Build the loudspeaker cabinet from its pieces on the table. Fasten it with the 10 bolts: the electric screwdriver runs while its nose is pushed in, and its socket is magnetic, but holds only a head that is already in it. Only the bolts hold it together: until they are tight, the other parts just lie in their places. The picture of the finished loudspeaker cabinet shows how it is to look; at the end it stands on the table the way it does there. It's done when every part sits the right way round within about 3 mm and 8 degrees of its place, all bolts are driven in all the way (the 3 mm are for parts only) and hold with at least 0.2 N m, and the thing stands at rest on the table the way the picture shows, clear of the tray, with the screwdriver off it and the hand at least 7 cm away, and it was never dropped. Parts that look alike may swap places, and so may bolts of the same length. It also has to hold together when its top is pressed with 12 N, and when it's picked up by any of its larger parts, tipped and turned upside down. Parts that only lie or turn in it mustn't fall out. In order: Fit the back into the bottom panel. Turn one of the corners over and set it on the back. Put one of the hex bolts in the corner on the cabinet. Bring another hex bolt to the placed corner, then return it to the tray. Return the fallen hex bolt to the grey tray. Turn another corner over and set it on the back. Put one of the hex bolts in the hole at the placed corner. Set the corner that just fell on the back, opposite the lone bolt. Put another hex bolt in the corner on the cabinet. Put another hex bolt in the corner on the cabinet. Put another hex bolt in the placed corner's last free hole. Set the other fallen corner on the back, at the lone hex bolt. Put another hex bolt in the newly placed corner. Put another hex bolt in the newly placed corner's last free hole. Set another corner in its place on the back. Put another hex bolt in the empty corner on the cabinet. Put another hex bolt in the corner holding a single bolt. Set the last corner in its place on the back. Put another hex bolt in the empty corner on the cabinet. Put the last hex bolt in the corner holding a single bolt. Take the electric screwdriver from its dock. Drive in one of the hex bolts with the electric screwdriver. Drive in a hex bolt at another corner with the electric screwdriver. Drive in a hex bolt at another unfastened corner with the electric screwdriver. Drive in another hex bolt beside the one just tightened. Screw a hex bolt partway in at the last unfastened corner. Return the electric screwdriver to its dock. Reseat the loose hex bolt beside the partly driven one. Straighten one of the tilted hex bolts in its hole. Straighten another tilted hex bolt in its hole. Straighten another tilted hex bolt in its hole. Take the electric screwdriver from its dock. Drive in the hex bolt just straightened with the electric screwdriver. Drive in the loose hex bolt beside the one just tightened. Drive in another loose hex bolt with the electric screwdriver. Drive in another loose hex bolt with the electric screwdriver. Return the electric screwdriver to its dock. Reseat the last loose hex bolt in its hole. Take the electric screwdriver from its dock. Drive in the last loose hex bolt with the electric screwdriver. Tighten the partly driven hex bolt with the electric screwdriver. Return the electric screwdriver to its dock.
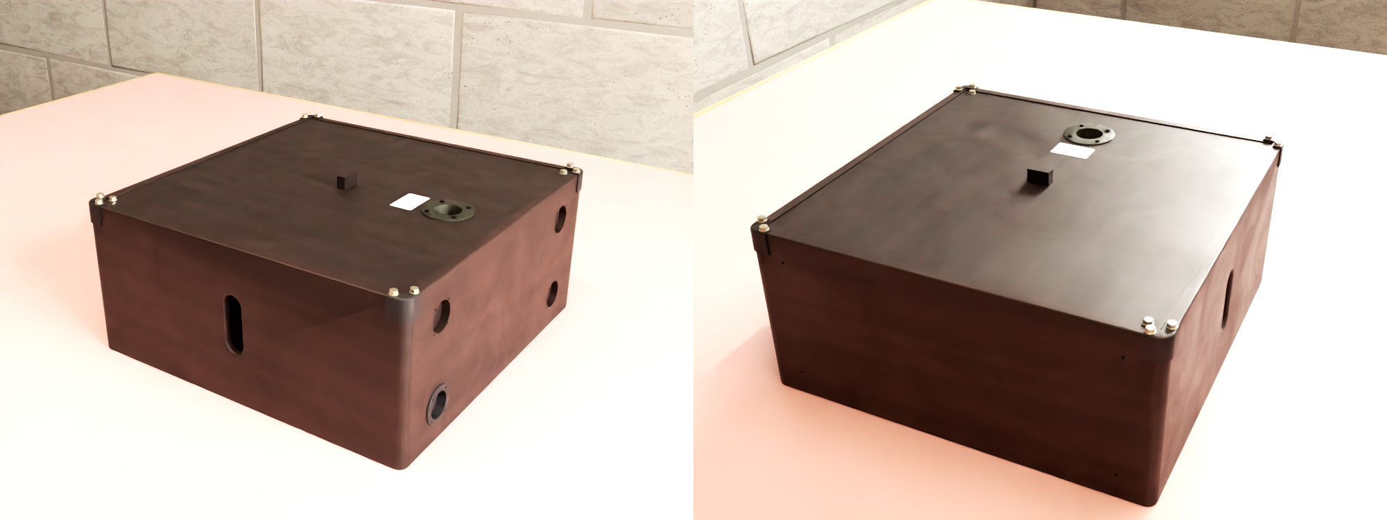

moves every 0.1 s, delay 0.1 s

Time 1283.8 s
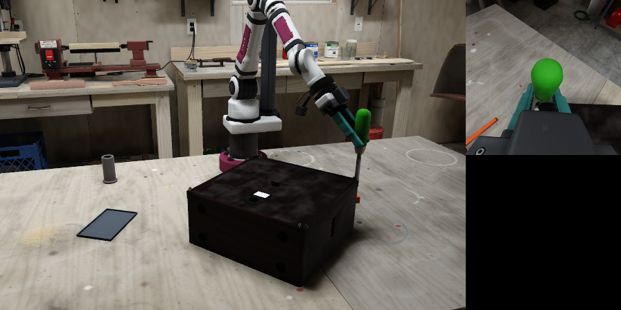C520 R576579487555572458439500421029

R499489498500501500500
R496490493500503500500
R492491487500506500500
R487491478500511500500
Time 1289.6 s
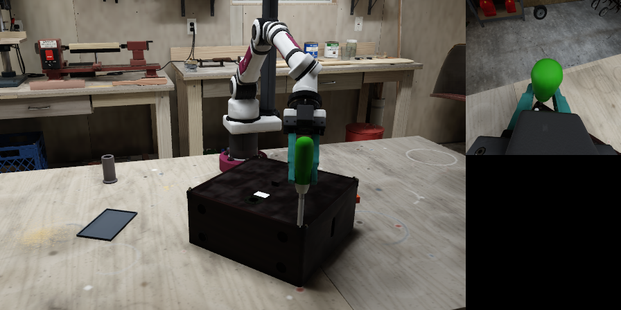C520 R530578428491571431401500513029

hold
hold
R499503500
hold
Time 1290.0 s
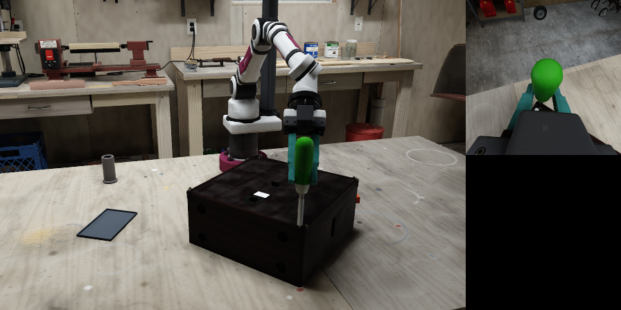C520 R530578428491571430401500513029

hold
hold
hold
hold
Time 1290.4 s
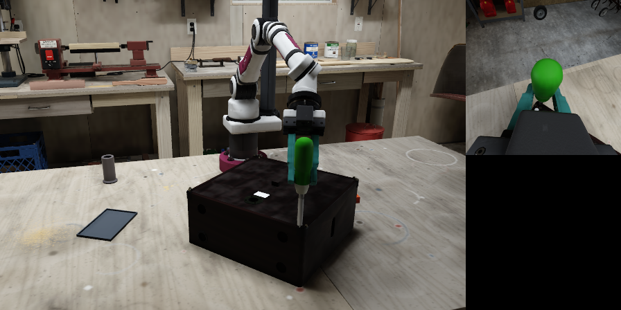C520 R530578428491571430401500513029

hold
R500503501
R500504501
hold
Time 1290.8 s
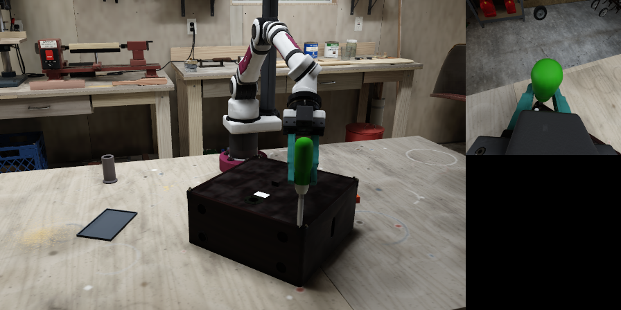C520 R530578428491571430401500513029

hold
R500504501
hold
hold
